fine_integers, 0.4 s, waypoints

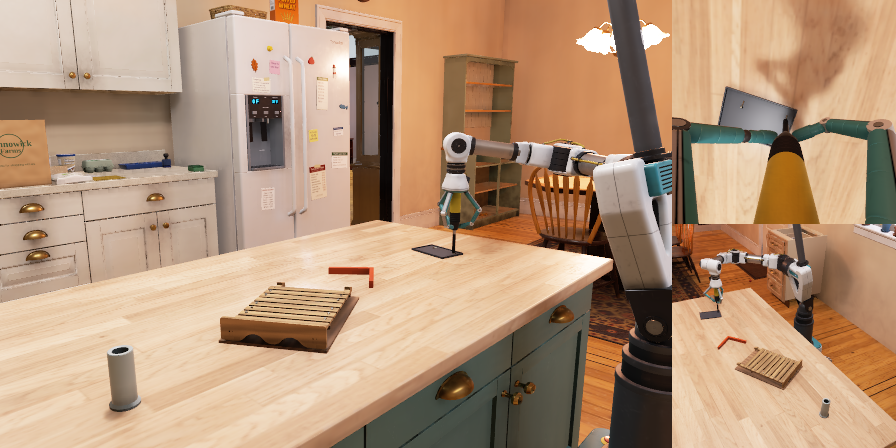R 651 -186 69, 1 -2 -100, -92 39 -2, 20, tips 0 -15 166, 16 9 166, -14 8 166. Base. Camera -245 1261 446, 69 -70 -20, -71 -70 -1
65074,-18597,6923,-17258,26210,-322,2007,0,-1525,16577,1570,915,16607,-1371,801,16582,0,0,0

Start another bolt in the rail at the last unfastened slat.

64973,-18440,6926,-24764,19168,-254,477,0,-262,15857,-1525,-193,14114,1651,55,14429,-2,23,0
